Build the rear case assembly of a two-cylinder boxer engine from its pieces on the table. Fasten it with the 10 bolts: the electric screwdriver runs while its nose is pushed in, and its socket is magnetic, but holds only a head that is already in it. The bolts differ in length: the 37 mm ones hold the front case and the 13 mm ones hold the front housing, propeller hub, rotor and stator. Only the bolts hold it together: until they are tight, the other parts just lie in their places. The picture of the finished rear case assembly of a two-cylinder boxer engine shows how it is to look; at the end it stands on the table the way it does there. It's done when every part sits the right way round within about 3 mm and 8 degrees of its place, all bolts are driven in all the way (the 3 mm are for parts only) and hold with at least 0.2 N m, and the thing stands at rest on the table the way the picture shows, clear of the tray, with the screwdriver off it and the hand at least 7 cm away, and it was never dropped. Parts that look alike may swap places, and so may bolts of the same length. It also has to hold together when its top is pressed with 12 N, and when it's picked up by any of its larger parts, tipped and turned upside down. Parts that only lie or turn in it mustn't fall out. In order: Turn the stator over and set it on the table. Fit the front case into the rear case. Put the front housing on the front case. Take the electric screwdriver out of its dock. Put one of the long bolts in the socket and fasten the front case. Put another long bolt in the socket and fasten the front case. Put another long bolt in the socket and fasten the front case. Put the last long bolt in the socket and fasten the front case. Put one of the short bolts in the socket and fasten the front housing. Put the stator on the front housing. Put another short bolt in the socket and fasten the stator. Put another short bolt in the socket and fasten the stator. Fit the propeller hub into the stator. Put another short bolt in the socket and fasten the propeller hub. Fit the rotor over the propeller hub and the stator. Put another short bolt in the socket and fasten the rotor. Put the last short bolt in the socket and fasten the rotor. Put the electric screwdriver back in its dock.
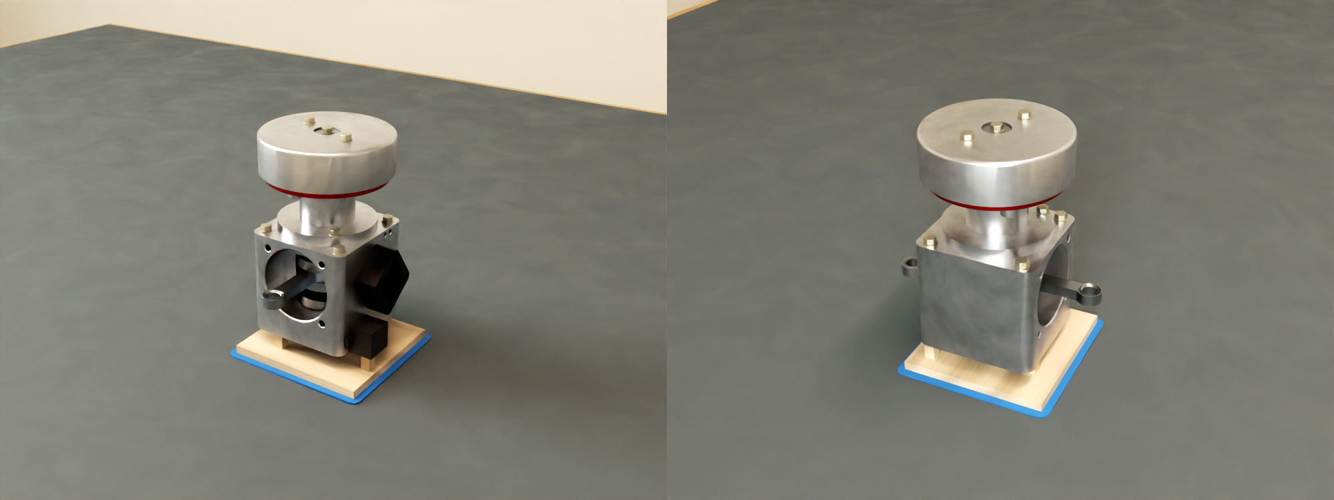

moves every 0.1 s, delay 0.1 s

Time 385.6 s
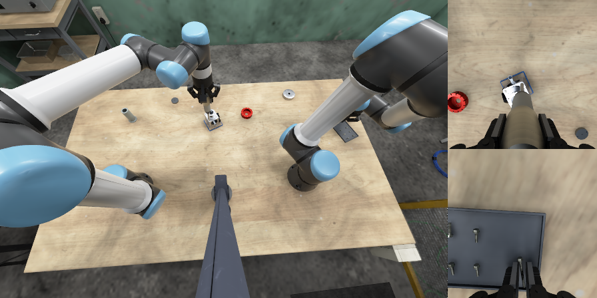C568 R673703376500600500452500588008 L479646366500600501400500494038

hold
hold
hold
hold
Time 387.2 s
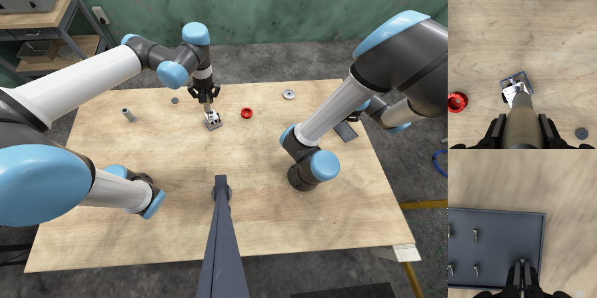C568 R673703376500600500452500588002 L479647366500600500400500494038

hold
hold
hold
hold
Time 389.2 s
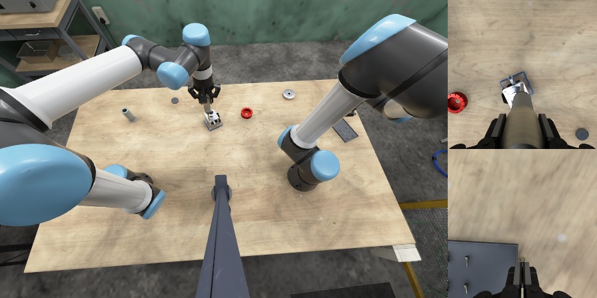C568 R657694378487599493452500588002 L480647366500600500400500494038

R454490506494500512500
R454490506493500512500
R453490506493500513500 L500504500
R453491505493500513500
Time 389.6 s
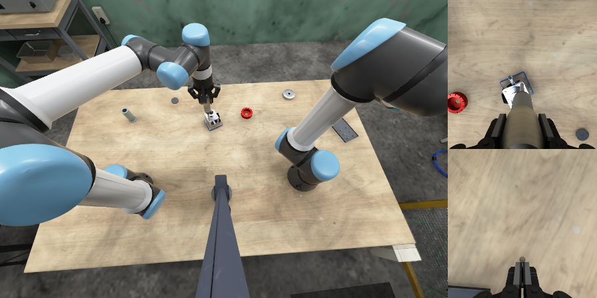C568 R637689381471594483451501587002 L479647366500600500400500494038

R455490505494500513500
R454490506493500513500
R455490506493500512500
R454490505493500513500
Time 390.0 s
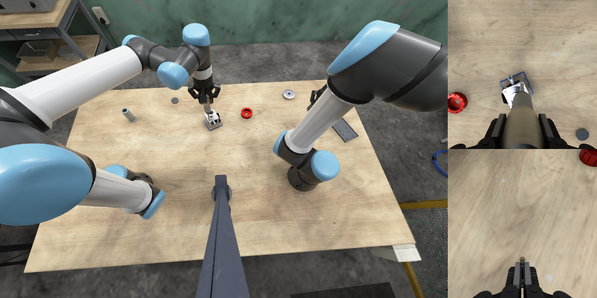C568 R617685383455585473451501587002 L480647366500600500400500494038

R453489506494500513500
R454489506494500513500 L500505500
R454489506493500513500
R454490506493500513500
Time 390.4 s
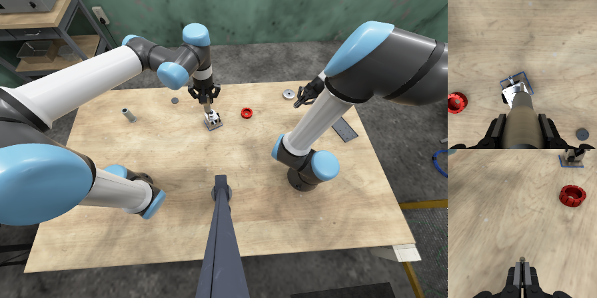C568 R596680385442574465450501587002 L480647366500600500400500494038

R455490507493500512500
R456489506493501512500
R455489506493501512500
R454489507494500513500
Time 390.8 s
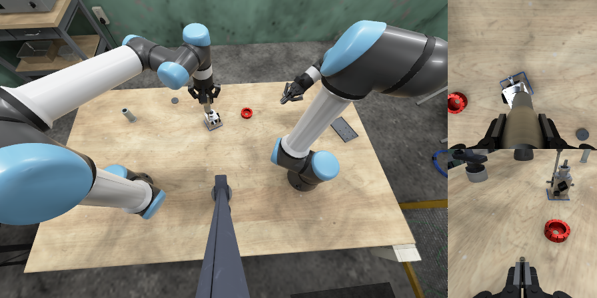C568 R577675388431559458449502586002 L480647366500600500400500494038

R452490507493500513500
R453489506493500513500
R454489506493501513500
R455489506493501512500
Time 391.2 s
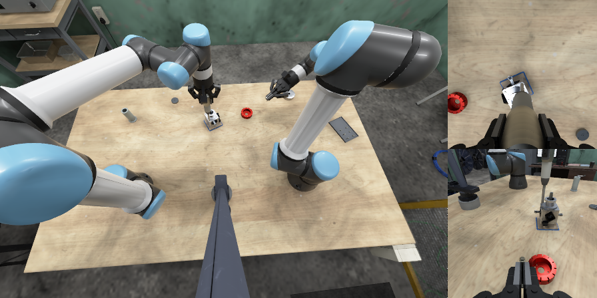C568 R556670391422541452448501586002 L480647366500600500400500494038

R456490506493501512500
R456490507493500512500
R456489507493500512500
R458490507494501512500
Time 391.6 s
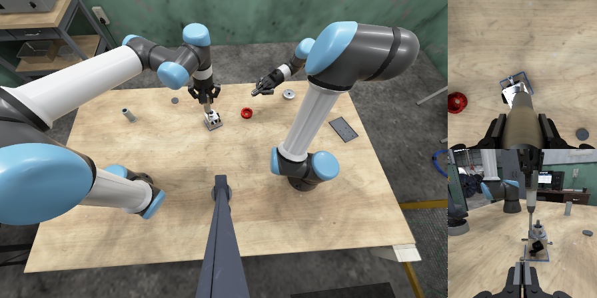C568 R536665393417523449448501585002 L480647366500600500400500494038

R462491506494501511500
R472494504495501508500
R483496503497501506500
R492499502
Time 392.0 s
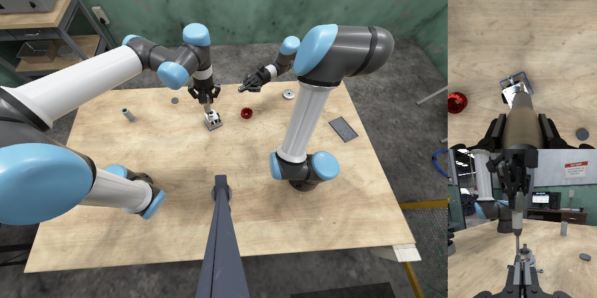C568 R520661396415507448448501585002 L480647366500600500400500494038

R497500500499500501500
hold
hold
hold
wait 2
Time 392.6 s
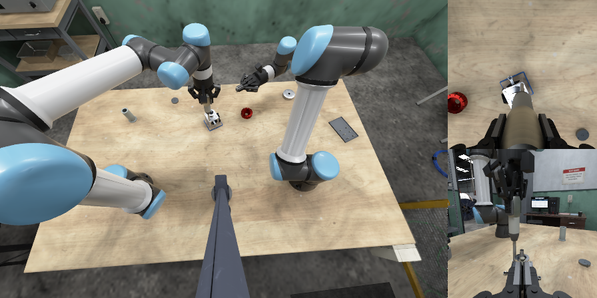C568 R518661396414504448448501586002 L480647366500600500400500494038

hold
hold
hold
hold
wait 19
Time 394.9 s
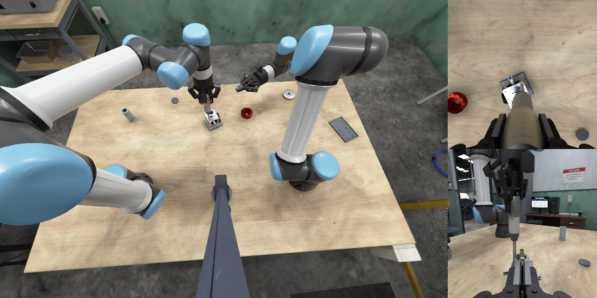C568 R518661396415504448448501586002 L480647366500600500400500494038

L499504499
L499501499
L499497499
L500490500
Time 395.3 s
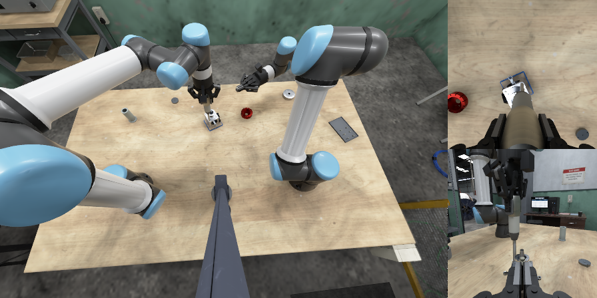C568 R518661396414504448448501586002 L479647366500600501400500494038

L500482501
L502471502
L505466504
L509462506
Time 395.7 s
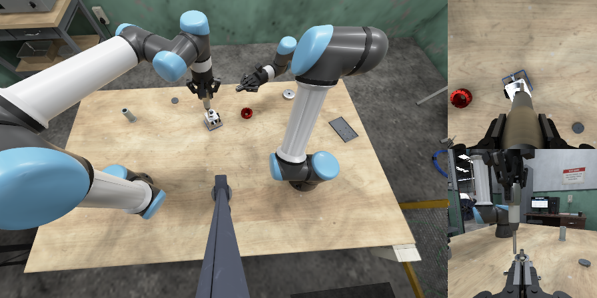C568 R518661396415504448448501586002 L480638366500600501400500494038

L512459509
L514457511
L516459512
L520465516
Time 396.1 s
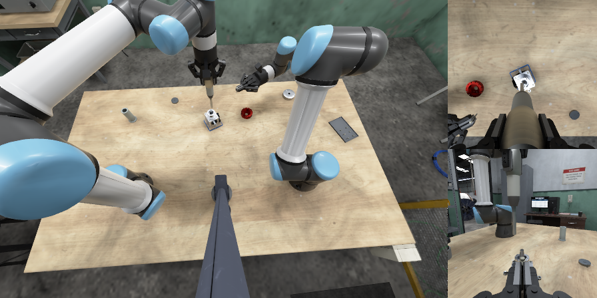C568 R518661396415504448448501586002 L485620370500600501400500494038

L524474520
L528485524
L532493527
L534497528
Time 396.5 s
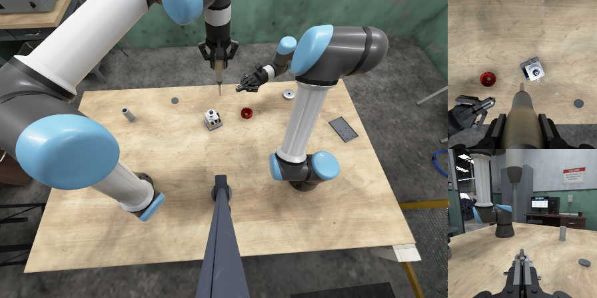C568 R518661396415504448448501586002 L497610380499600500400500494038

L535496528
L533494527
L528493523
L520493517
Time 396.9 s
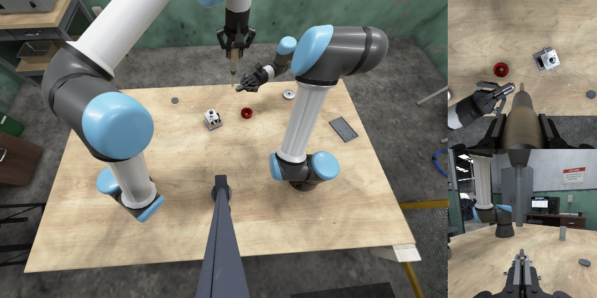C568 R518661396415504448448501586002 L511608391499600500400499494038

L513495511
L507497505
hold
hold
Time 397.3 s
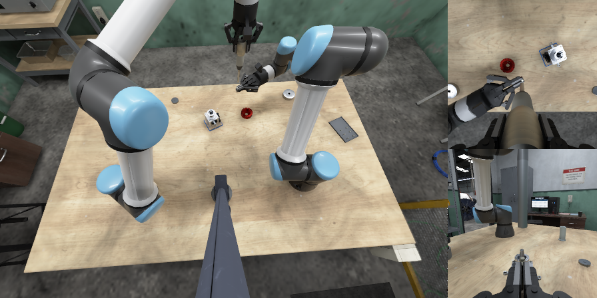C568 R518661396414504448448501586002 L517607395500600500400500494038

hold
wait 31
L500500500
L499504500
L499508500
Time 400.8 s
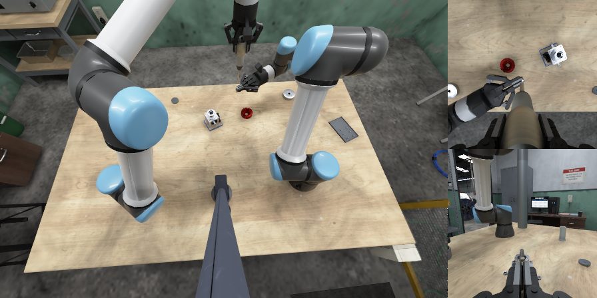C568 R518661396414504448448501586002 L516607395500600500400500494038

L499513499
L499515499
L500513500
L500509500
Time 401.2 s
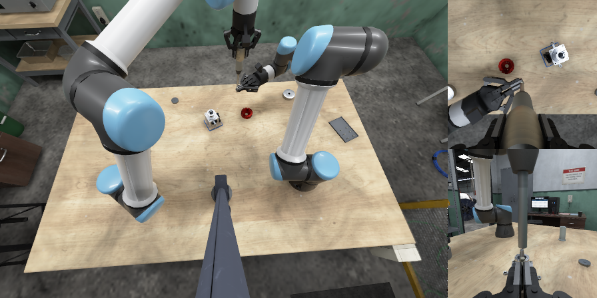C568 R518661396414504448448501586002 L516613395500600500400500494038

L500505499
L500503500
L500502500
hold
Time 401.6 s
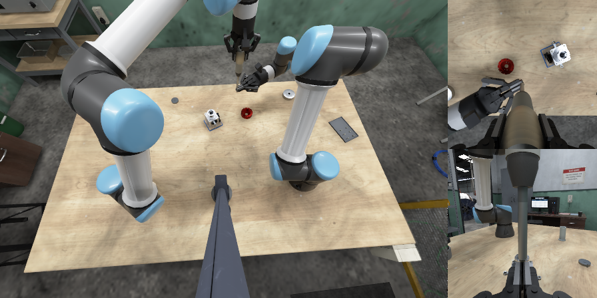C568 R518661396414504448448501586002 L516616395500600501400500494038

R500499500
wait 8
L500502500
L500503500
L500504500
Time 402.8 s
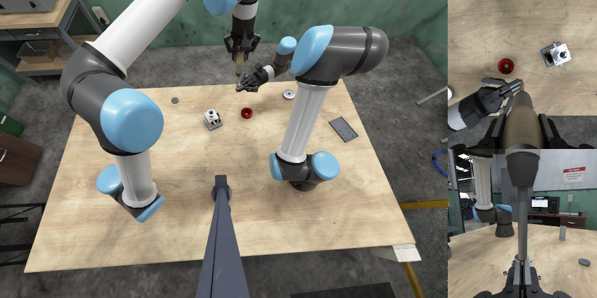C568 R518661396415505448448501586002 L516616395500600501400500494038

L500504500
L500505500
L501505501
L501504501
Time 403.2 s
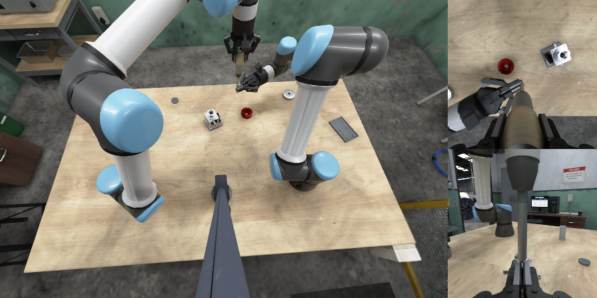C568 R518661396415505448448501586002 L516617395500600500400500494038

hold
L500502500
hold
L500501500
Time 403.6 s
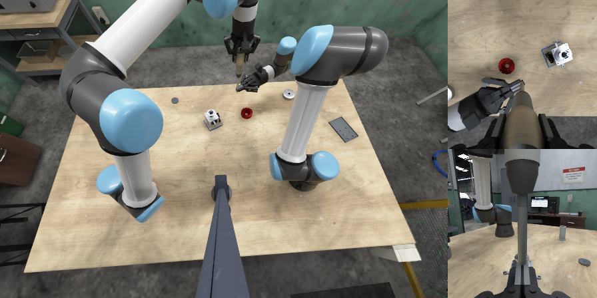C568 R518661396414505449448501586000 L516617395501600501400501494037

L500498500
L499497500
hold
hold
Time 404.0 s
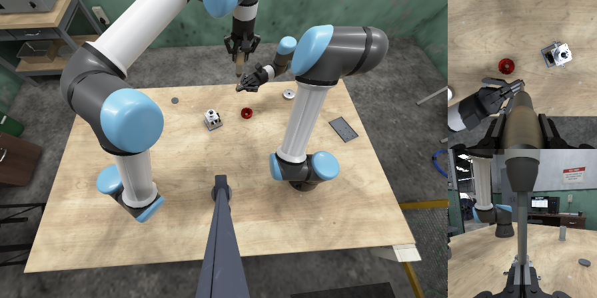C568 R518661396415504448448501586001 L516617395500600501400500494038

hold
hold
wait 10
R501500500500500500514
R501500500500500500508
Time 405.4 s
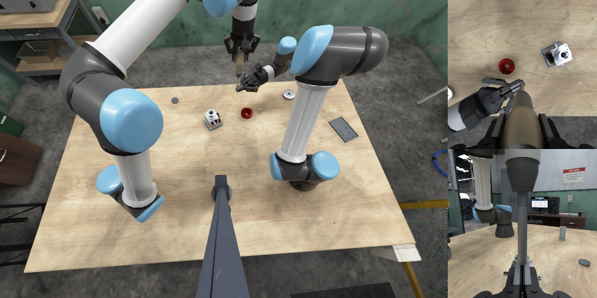C568 R518661396414504448448501586003 L516617395501600501400501494038

hold
hold
R500500501
R502500502
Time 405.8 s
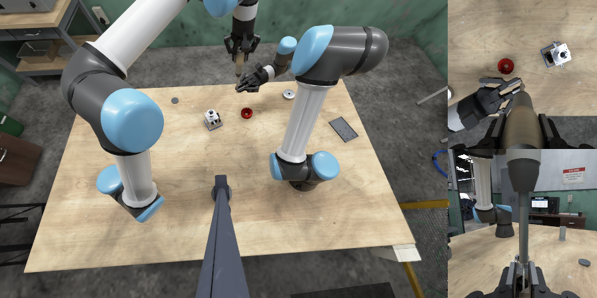C568 R519661396414504448448501586014 L516617395500600501400500494038

R506500503
R512500507
R517500509 L499500499
R523501507501500498500 L496501498
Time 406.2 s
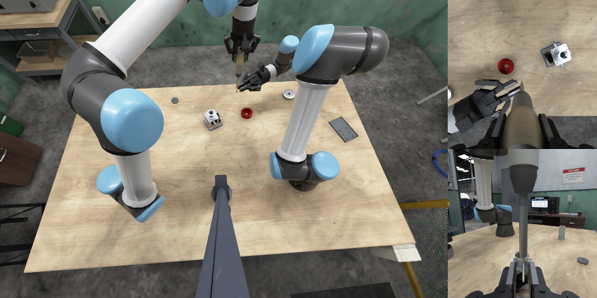C568 R522661398414504448448501586014 L516617395500600500400500494038

R529504502503500495500 L490502496
R537506497504501492500 L482505492
R542508492505501490500 L474509489
R543510490506500489500 L468510486
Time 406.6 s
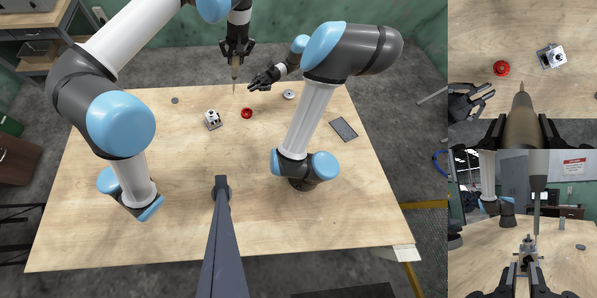C568 R537663398415514450449501586014 L510619392500600500400500494038

R543511490506500488503 L465511485
R545511490506501488503 L464512485
R545510490507501487495 L464512486
R544510489507500487500 L469513487
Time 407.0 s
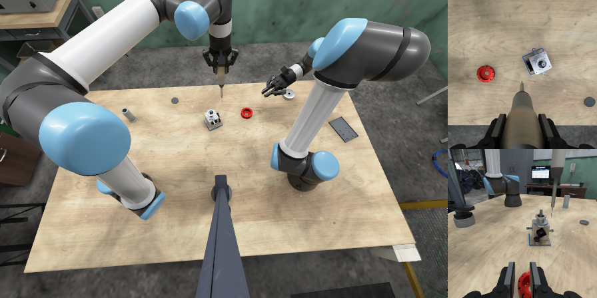C568 R557668394417531453451502587015 L495625386500600500400500494038

R544509489506500487500 L475514490
R545510489506500487500 L484514493
R545510489507500487500 L491512496
R544510489506500488500 L497509498
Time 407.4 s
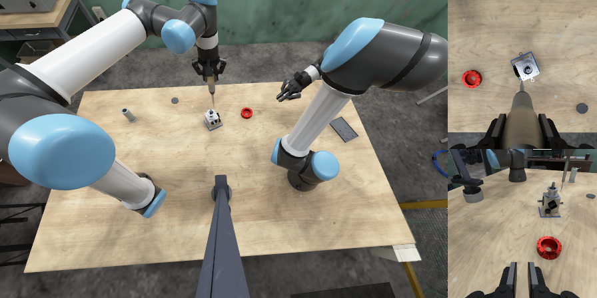C568 R576672389424550458453503588013 L485632382500600500400500494038

R545510490506500488503 L500505499
R545511490506500487500
R546511490506500487500 L500499500
R545511490506500487495
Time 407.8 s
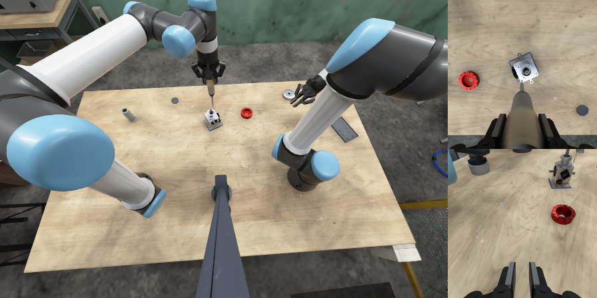C568 R596677384434566464454503589016 L485634382500600501400500494038

R544510491506500487500
R546510491506500487500
R546510490506500487500
R545510490506500487500
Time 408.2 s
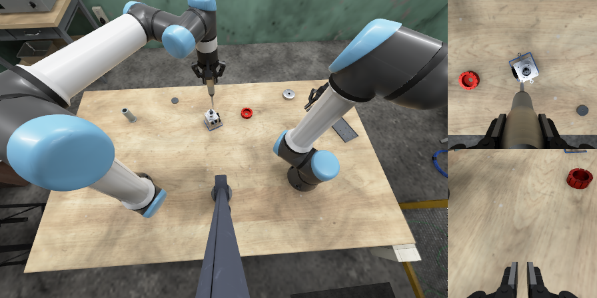C568 R616681380446579471456503590011 L485634382500600500400500494038

R545510490506500488500
R546509490506501487500
R546509490506501487503
R546510490507500487503
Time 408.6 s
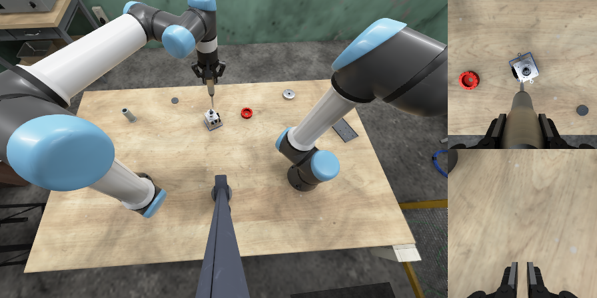C568 R636686375461590480458502591012 L485634382500600500400500494038

R545510490506500487496
R547510490506501487500
R547510490506501487497
R546509490506500487500
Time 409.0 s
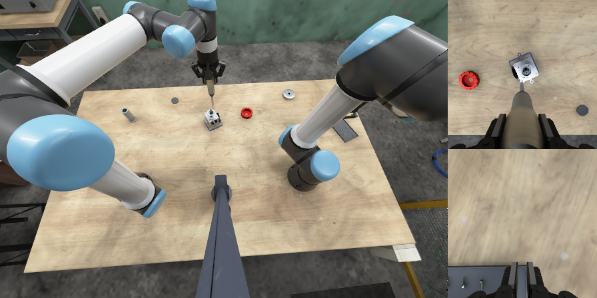C568 R657690371477597489460501591008 L485634382500600500400500494038

R545509491506500488500
R542508492506501488500
R536507492505501490500
R525505495503500492500
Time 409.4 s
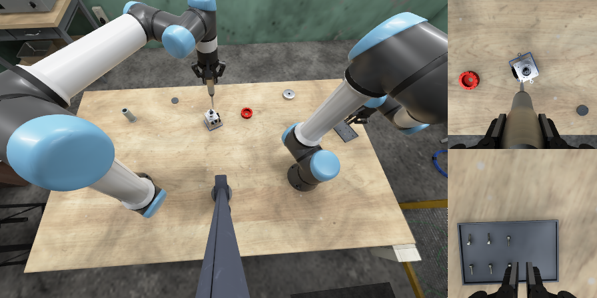C568 R676694367493600498461499592009 L485634382500600500400500494038

R514504497502500495500
R506501499
hold
R500500500
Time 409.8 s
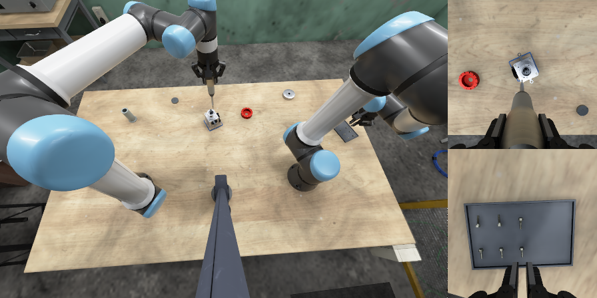C568 R681695365499600501461499592009 L485634382500600500400500494038

hold
hold
hold
hold
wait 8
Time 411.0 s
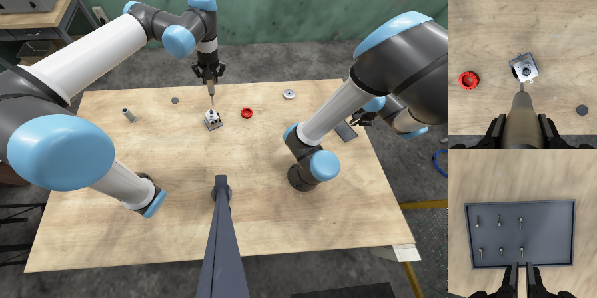C568 R681695365499600500461499592009 L485634382500600500400500494038

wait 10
L500500500
L500502500
L500504500
L500504500
L500503500
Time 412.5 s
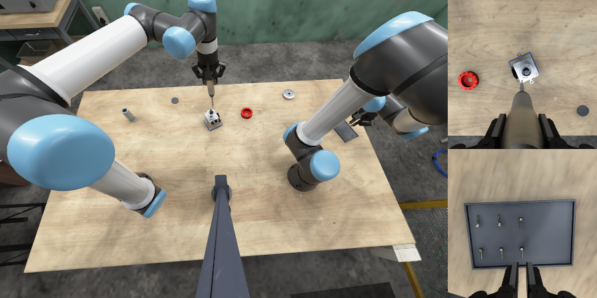C568 R681695365499600500461499592009 L485635382500600500400500494038

L500503500
L500503500
L500502500
L500501500
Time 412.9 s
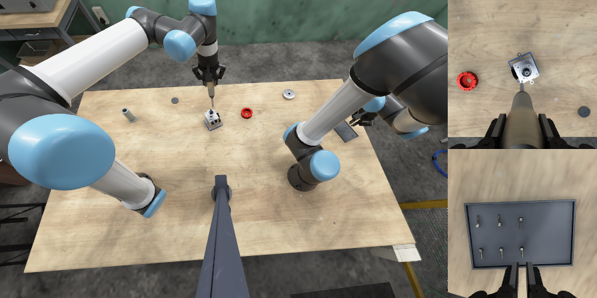C568 R681695365499600500461499592009 L485637382500600500400500494038

L500502500
L500504500
L500504500
L500504500
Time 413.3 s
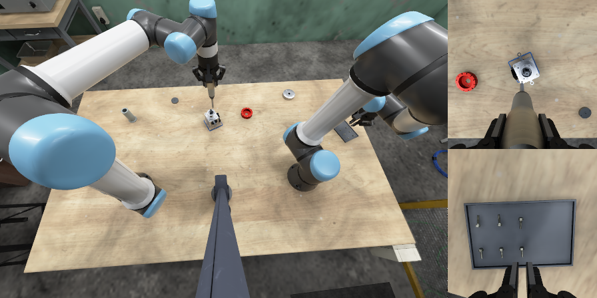C568 R681695365499600500461499592009 L485639382500600500400500494038

L500504500
L500505500
L500505500
L500504500
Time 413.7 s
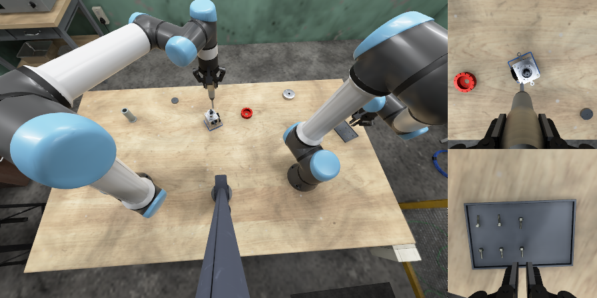C568 R681695365499600500461499592009 L485641382500600500400500494038

L500503500
L500504500
L500505500
L500504500
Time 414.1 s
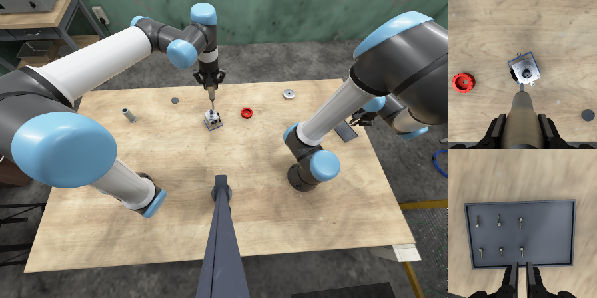C568 R681695365499600500461499592009 L485643382500600501400500494038

L500504500
L500503500
L500499500
hold
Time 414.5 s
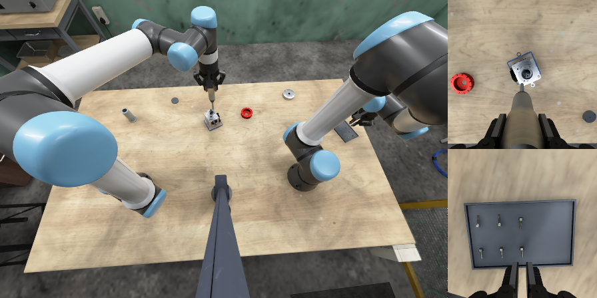C568 R681695365499600500461499592009 L485645382500600500400500494038

hold
hold
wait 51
R500504500500498500500 L500501500
R499508500500496500500 L500502500
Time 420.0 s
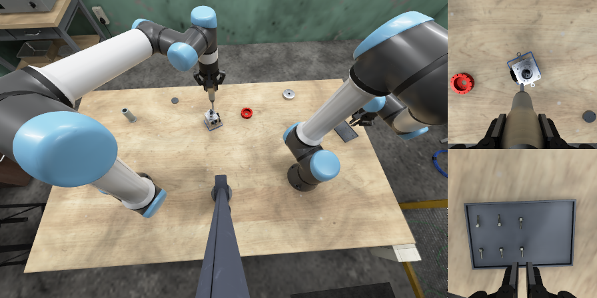C568 R681695365499600500461499592009 L485645382500600500400500494038

R499512500500496500500 L500504500
R500513501500496500500 L500505500
R500512500 L500506500
R500508500 L500506500
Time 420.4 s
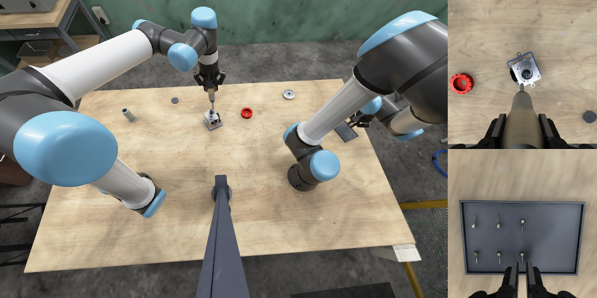C568 R681700366499600500455499589009 L485645382500600500400500494038

R500505500
R500503500 L500505500
hold
hold
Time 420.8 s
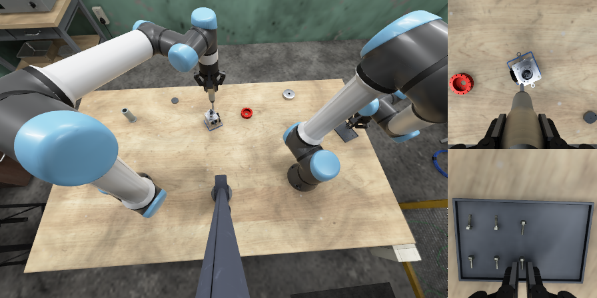C568 R681703366499600500455499589009 L485646382500600500400500494038

R500500500
hold
hold
L499505500
